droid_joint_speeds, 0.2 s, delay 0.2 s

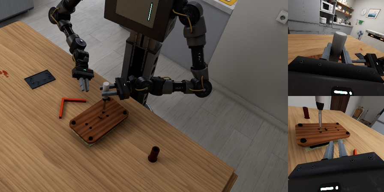R joints 6 40 -65 113 21 -13 -1, 424 -98 120, 74 62 -26, 67 -61 42, 16. L joints 14 34 -59 117 12 -12 27, 476 36 235, 69 -72 -3, -72 -69 0, 30. Torso joints 834. Base. Camera 1307 457 1250, -66 -17 -73, -42 89 17

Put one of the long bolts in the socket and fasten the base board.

[0.00, 0.00, 0.00, 0.00, 0.00, 0.00, 0.00, 0.86, -0.01, -0.01, 0.00, -0.02, 0.00, 0.02, -0.01, 1.00, 0.000, 0.000, 0.000, 0.00]
